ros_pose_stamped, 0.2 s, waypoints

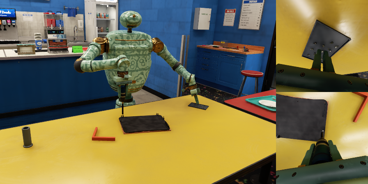R 477 -187 203, 2 1 -100, 18 -98 -1, 36. L 352 503 36, 23 29 -93, -78 62 0, 7. Base. Camera 1794 -624 661, -88 36 -30, 37 93 3
right_pose: {position: {x: 0.4767, y: -0.1867, z: 0.2032}, orientation: {x: -0.996, y: -0.089, z: -0.009, w: 0.005}}
right_gripper: {position: 0.0362}
left_pose: {position: {x: 0.3515, y: 0.5029, z: 0.0355}, orientation: {x: -0.428, y: 0.884, z: 0.082, w: 0.171}}
left_gripper: {position: 0.0071}
base: {forward: 0.0000, left: 0.0000, turn_left: 0.000}

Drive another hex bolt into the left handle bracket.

right_pose: {position: {x: 0.4767, y: -0.1869, z: 0.2041}, orientation: {x: -0.996, y: -0.089, z: -0.009, w: 0.005}}
right_gripper: {position: 0.0003}
left_pose: {position: {x: 0.3511, y: 0.5036, z: 0.0341}, orientation: {x: -0.428, y: 0.884, z: 0.082, w: 0.171}}
left_gripper: {position: 0.0086}
